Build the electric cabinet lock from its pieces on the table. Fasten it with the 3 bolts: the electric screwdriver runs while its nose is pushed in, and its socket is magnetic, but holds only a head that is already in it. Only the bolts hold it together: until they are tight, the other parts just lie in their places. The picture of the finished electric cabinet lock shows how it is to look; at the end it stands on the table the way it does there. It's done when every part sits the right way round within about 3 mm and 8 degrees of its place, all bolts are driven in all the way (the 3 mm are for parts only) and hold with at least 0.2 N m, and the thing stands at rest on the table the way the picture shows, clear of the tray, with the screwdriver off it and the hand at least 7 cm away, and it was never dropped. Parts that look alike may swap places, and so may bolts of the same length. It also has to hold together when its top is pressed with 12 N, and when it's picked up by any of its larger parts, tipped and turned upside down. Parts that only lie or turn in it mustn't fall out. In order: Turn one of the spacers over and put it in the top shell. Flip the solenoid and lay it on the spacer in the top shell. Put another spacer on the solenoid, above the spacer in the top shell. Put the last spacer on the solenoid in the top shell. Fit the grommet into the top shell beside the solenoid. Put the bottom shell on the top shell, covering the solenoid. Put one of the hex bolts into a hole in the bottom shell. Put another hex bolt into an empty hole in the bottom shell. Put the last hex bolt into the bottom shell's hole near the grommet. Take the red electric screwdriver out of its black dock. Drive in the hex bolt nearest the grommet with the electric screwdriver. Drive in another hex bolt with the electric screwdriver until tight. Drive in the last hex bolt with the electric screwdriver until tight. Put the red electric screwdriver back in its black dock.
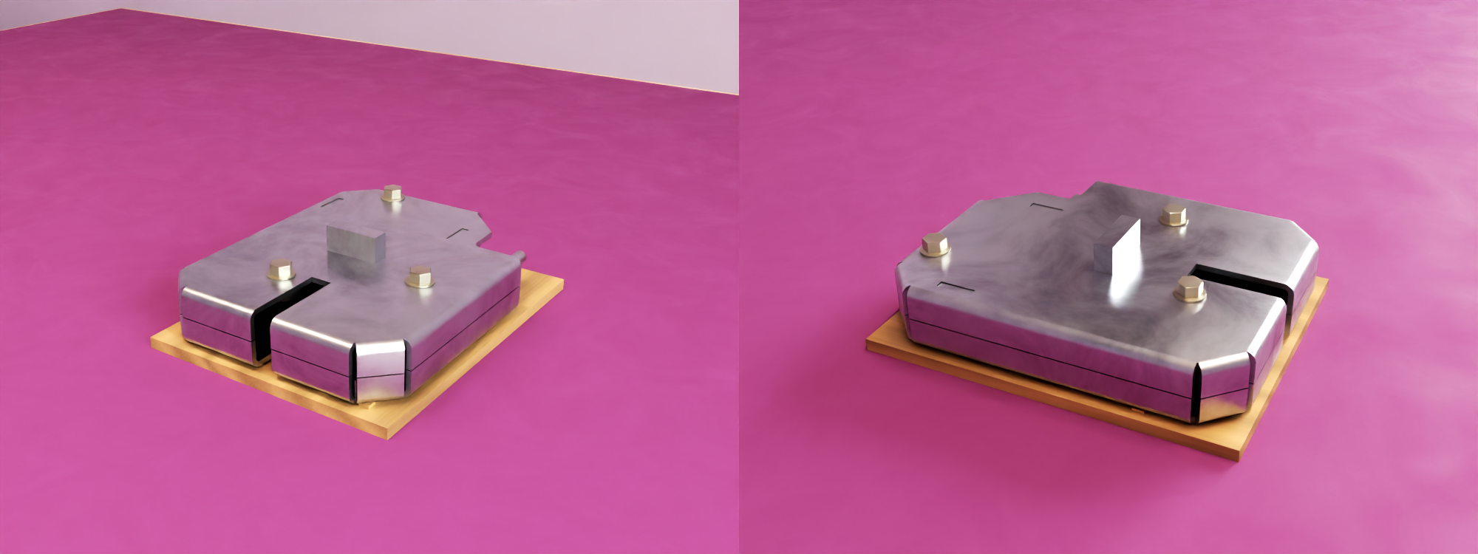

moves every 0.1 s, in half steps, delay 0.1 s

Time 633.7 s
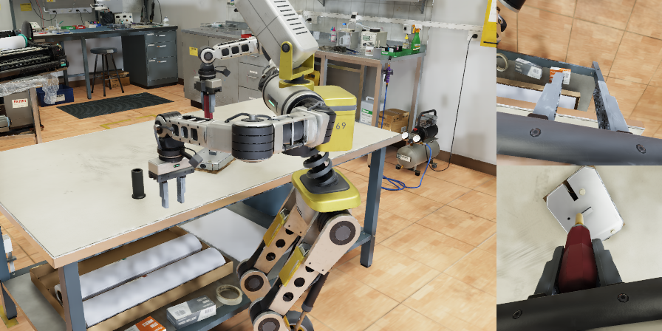C521 R464629723501600501571500429032e534564736 L454645547499600500425499434038e505583496

hold
R500498500
R488498510500500500500
R475500520501500502500
R475506520
R486510511
R493506504501500502500
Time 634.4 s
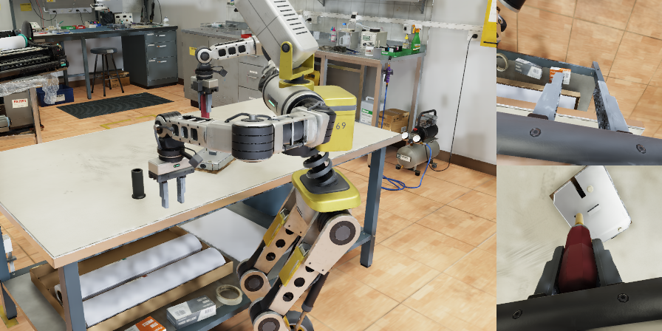C521 R460631727501600501571501429032e530566737 L454645547499600500425499434038e505583496

hold
hold
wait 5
R500498500
R498502501501500502500
R497506502
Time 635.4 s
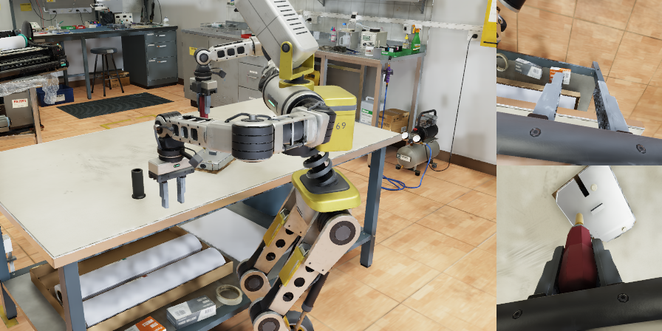C521 R459632727500600502571501429032e530566737 L454645547499600500425499434038e505583496

R497508502
hold
R498506501
hold
R502508499
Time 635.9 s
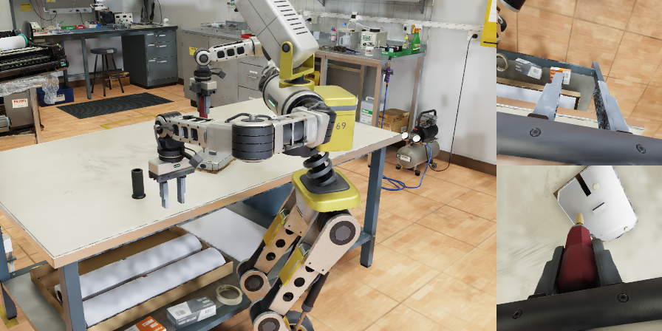C521 R459632727499600502571502429032e529566737 L454645547499600500425499434038e505583496

hold
R502508499
hold
R502510499
hold
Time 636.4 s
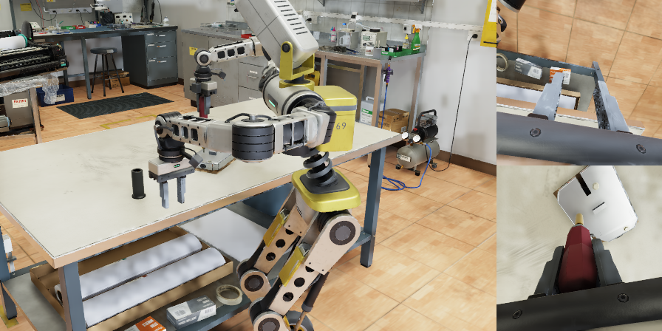C521 R459632727499600503571503429032e530566737 L454645547499600500425499434038e505583496

hold
R503508501
hold
R501508502
hold
